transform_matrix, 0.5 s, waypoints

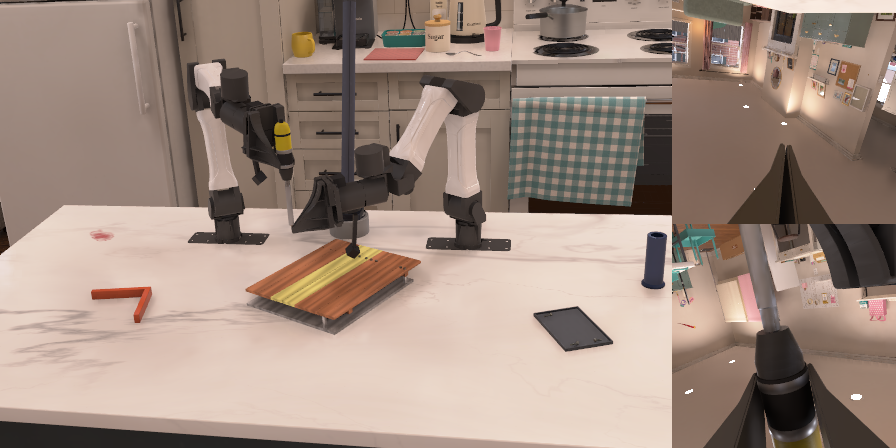R 393 -45 1077, 64 75 -14, -76 65 0, 32. L 395 -28 933, 45 -89 -8, 89 45 3, 1. Camera 2036 417 1634, -90 -20 -38, -19 98 -6
right matrix: -0.092 -0.761 0.643 0.393 -0.111 0.649 0.752 -0.045 -0.989 -0.002 -0.145 1.077; gripper: 0.032
left matrix: -0.011 0.891 0.454 0.395 0.080 0.454 -0.888 -0.028 -0.997 0.027 -0.076 0.933; gripper: 0.001

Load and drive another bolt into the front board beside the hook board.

right matrix: -0.110 -0.659 0.744 0.392 -0.092 0.752 0.652 -0.043 -0.990 0.003 -0.143 1.076; gripper: 0.027
left matrix: -0.022 0.814 0.581 0.392 0.073 0.580 -0.811 -0.028 -0.997 0.025 -0.072 0.933; gripper: 0.000
